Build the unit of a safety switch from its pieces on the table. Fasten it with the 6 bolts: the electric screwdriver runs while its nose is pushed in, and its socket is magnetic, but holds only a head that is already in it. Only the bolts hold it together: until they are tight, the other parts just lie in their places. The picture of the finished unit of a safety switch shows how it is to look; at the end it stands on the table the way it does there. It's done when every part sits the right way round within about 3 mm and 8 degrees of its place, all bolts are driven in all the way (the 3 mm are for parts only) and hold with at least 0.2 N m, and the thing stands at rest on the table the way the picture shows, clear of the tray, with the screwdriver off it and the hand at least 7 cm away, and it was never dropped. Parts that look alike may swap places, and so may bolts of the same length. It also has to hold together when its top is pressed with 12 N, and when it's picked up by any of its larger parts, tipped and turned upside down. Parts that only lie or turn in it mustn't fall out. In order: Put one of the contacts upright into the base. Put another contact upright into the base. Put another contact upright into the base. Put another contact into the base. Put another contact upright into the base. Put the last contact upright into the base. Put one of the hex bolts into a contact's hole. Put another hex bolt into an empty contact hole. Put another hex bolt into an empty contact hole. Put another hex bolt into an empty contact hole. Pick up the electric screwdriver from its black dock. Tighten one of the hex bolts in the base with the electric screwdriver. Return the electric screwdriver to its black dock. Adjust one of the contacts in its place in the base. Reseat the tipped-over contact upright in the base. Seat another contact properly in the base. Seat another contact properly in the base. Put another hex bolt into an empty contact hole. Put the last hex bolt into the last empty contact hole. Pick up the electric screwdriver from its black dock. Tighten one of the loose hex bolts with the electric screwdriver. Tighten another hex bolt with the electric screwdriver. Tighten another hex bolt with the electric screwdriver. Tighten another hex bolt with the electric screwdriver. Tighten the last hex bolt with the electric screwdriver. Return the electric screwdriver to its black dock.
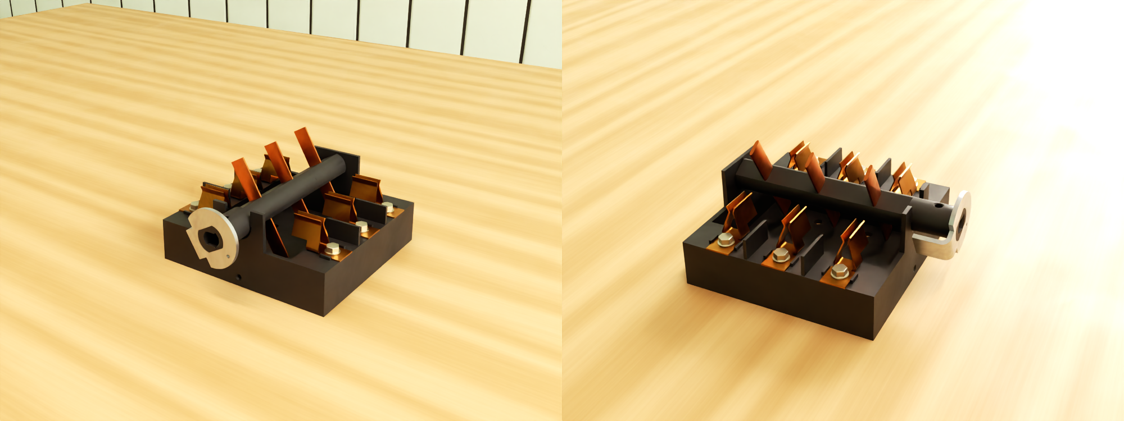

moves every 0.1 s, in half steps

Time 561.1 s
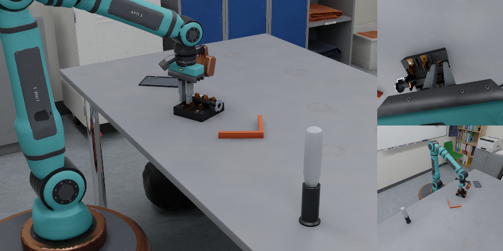C524 R485681715496600503422495562016

R500506500
R500506500
R498506499
R498504499
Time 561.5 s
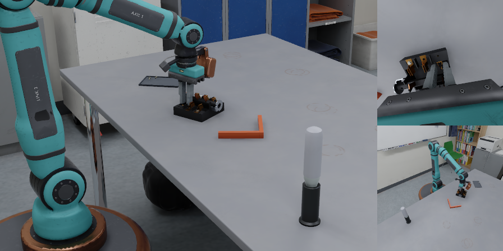C524 R486682716496600503422495562016

R498504499
R498504499
R498504499
R498504499
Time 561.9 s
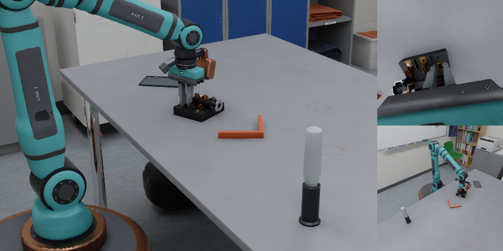C524 R485684715496600502422495562016

R500504500
R500506500
R500506500
hold
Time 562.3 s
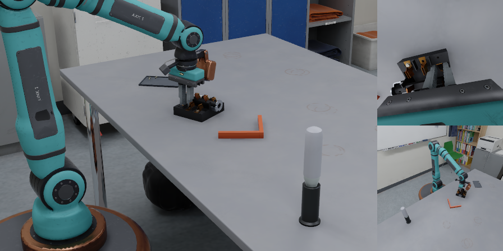C524 R486685715496600503422495562016

R498498499
hold
hold
hold
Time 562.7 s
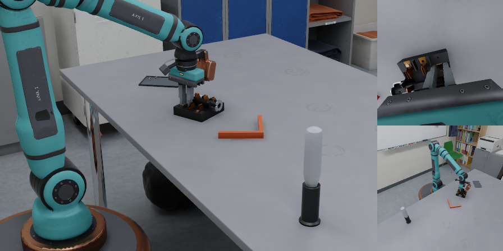C524 R486685715496600503422495562016

hold
hold
hold
hold
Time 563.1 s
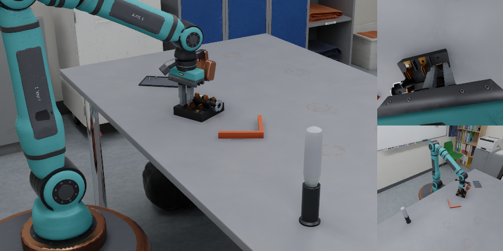C524 R485685715496600503422495562016

hold
hold
hold
hold
hold
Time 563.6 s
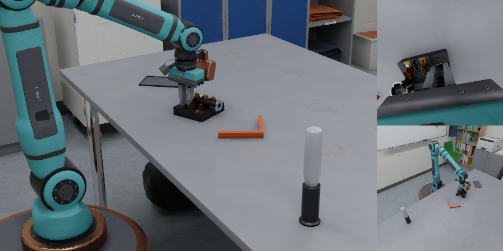C524 R485685715496600503422495562016

hold
hold
hold
hold
hold
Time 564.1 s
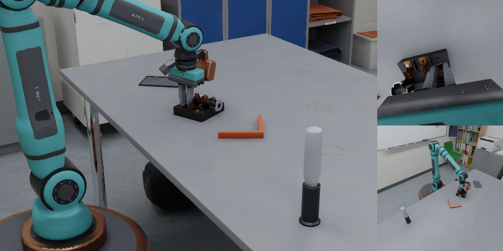C524 R485685715496600503422495562016

hold
hold
hold
hold
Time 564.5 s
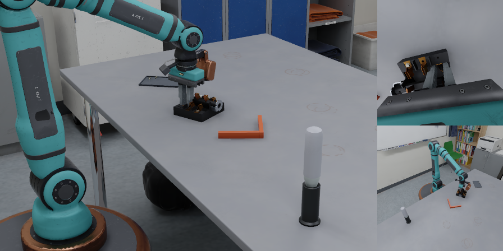C524 R485685715496600503422495562016

hold
hold
hold
hold
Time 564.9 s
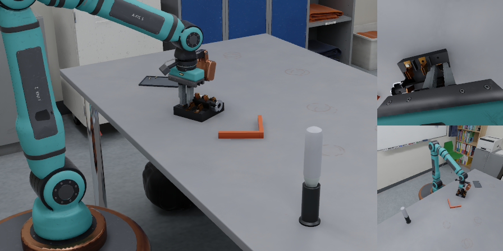C524 R485685715496600503422495562016

hold
hold
hold
hold
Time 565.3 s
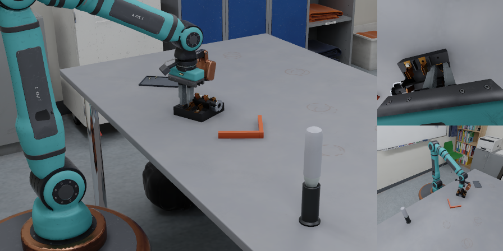C524 R485685715496600503422495562016

hold
hold
hold
hold
hold
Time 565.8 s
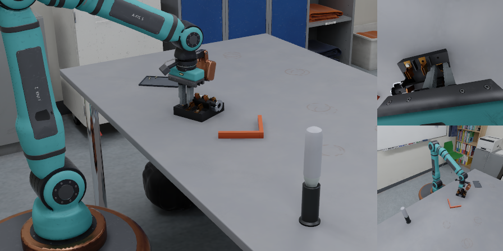C524 R485685715496600503422495562016

hold
hold
hold
hold
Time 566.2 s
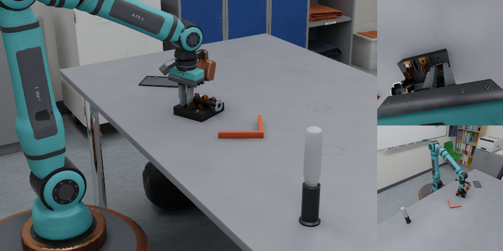C524 R485685715496600503422495562016

hold
hold
hold
hold
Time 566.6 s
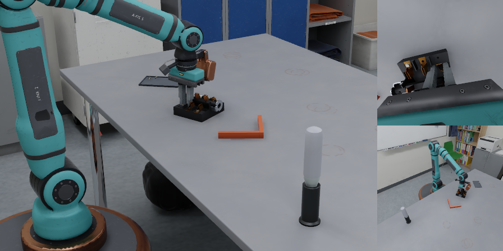C524 R485685715496600503422495562016

hold
hold
hold
hold
hold
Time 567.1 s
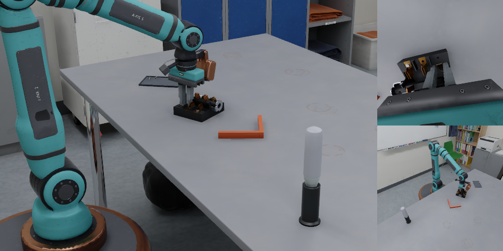C524 R485685715496600503422495562016

hold
R498498499502498501500
R500496498503498503500
R500498498
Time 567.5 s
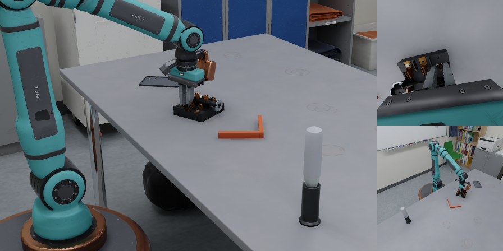C524 R485685715495600504422494562016

hold
R498500500
R498500500
R498502500
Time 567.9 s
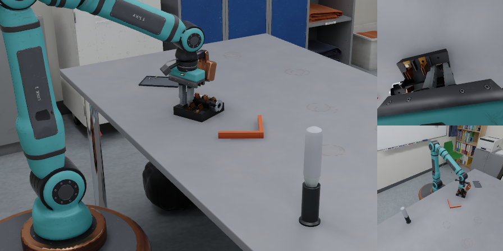C524 R486685715495600504422493562016

R500502498
hold
hold
hold
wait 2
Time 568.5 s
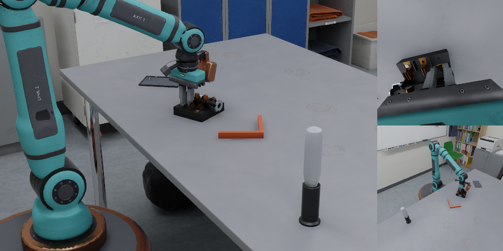C524 R486685715495600504422493562016

hold
R498498500500500500497
hold
R498498500500500500497
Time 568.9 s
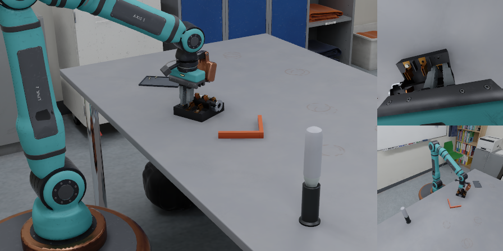C524 R486685715494600504422493562014

hold
hold
hold
hold
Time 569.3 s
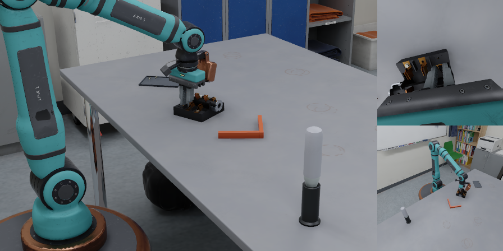C524 R486685715494600504422493562014

hold
hold
hold
hold
hold
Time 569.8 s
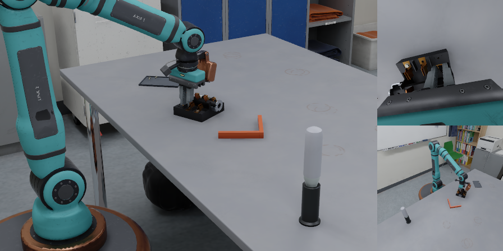C524 R486685715494600504422493562013

hold
hold
hold
hold
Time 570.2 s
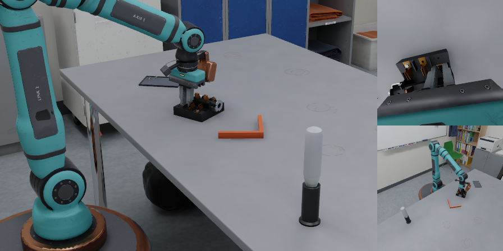C524 R486685715494600504422493562013

hold
hold
hold
hold
hold
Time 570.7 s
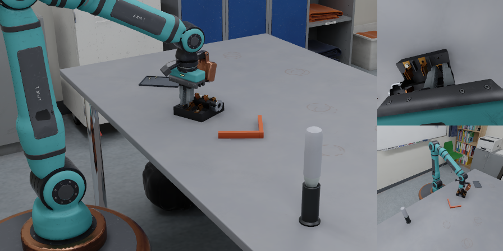C524 R486685715494600504422493562013

hold
hold
hold
hold
hold
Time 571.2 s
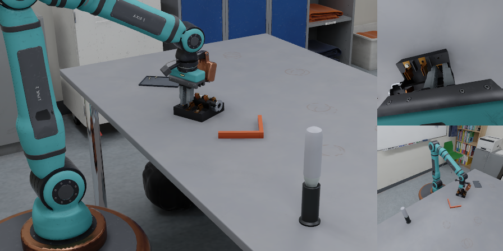C524 R486685715494600504422493562013

hold
hold
hold
hold
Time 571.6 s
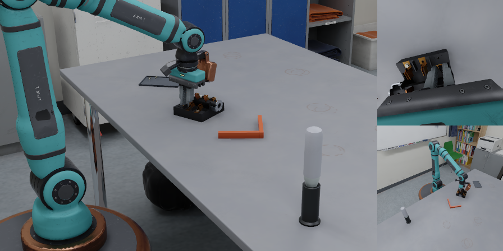C524 R486685715494600504422493562013

hold
hold
hold
hold
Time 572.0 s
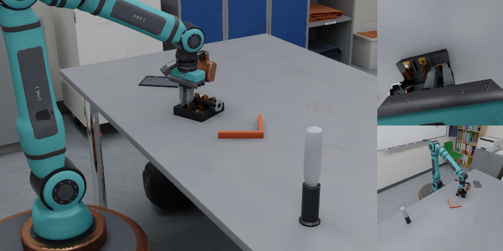C524 R486685715494600504422493562013

hold
hold
hold
hold
hold
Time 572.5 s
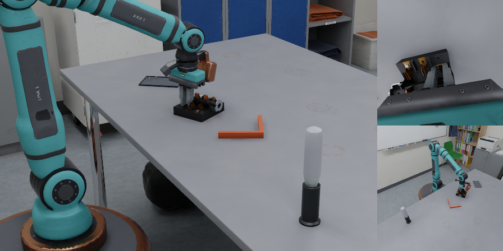C524 R486685715494600504422493562013

hold
hold
hold
hold
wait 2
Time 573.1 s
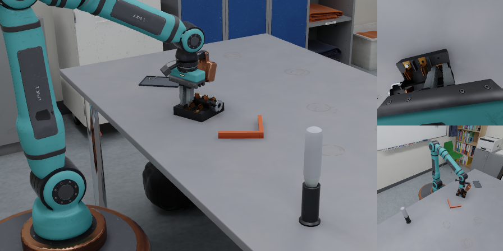C524 R486685715494600504422493562013

hold
hold
hold
hold
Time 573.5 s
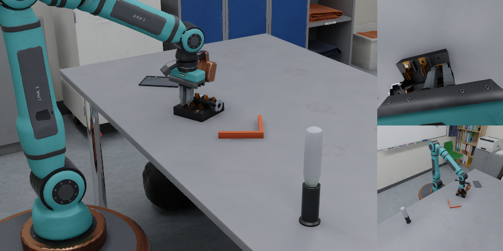C524 R486685715494600504422493562013

hold
hold
hold
hold
R498494499
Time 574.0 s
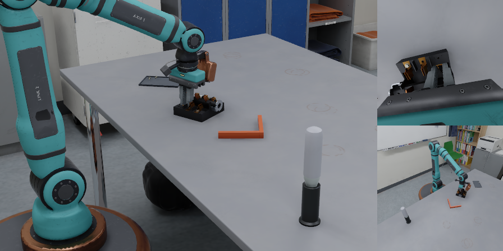C524 R486685715494600504422493562013

R498492499
R498488499500500498500
R498486500
R496482501497500497500
